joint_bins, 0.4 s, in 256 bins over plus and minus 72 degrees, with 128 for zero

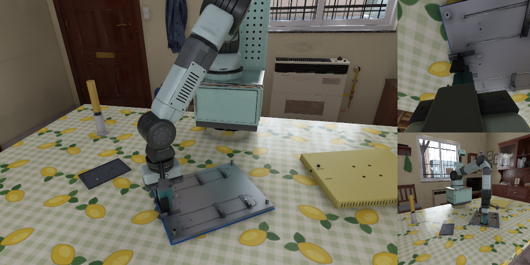R joints -15 66 -32 92 53 37 98, 514 -88 790, 0 0 -100, -60 80 0, 5. Camera 1001 154 1282, -85 -25 -46, -26 96 -4

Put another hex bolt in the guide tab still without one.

128 128 128 128 128 128 128 53
